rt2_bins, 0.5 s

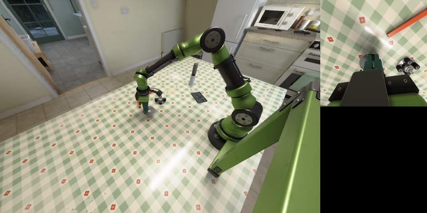R 427 199 59, 0 0 -100, 73 -69 0, 8. Camera 38 445 547, 50 -47 -73, -69 -73 0

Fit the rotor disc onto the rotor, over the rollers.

0 130 110 133 129 127 200 254
